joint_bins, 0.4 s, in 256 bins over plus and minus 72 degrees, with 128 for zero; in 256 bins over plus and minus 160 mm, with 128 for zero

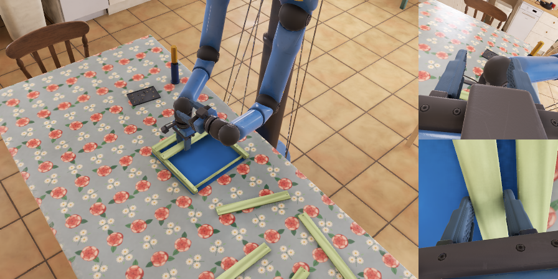R joints -36 20 70 0 -90 -149, 473 65 38, 2 1 -100, 8 -100 0, 42. L joints 21 13 100 87 -104 -58, 507 146 331, 14 -98 -13, -97 -16 18, 58. Torso joints 717. Base. Camera 1136 1106 1414, -41 -53 -74, -81 59 2

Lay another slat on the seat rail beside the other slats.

128 127 132 128 125 128 115 128 128 128 128 128 128 157 128 128 128 128
